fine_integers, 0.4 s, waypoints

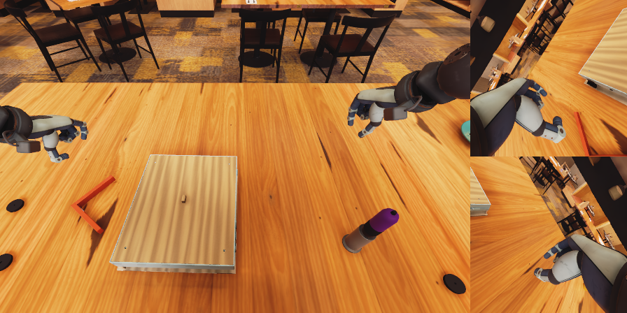R 471 -267 262, 0 0 -100, 97 26 0, 14, tips 13 21 105, 12 58 106, 5 36 62, -8 34 55. L 456 373 207, 1 0 -100, -98 20 -1, 32, tips 13 -9 91, 12 -71 94, 5 -36 62, -8 -34 55. Base. Head 0 50. Camera 130 1 568, 64 0 -77, 0 -100 0
47057,-26718,26217,19151,24897,-31,1392,1257,2079,10453,1244,5814,10570,496,3648,6225,-821,3380,5524,45645,37313,20728,-19919,24281,-111,3197,1293,-908,9106,1247,-7082,9350,501,-3649,6225,-837,-3366,5547,0,0,0,-7,8718

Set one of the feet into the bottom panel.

47071,-26695,26210,19155,24896,-35,1387,1250,2020,10442,1226,5730,10529,474,3697,6205,-822,3363,5543,43582,50514,13495,-21039,23310,-63,2920,1276,-973,9059,1276,-6939,9109,502,-3654,6224,-836,-3370,5547,-1,-3,-1,-6,8721
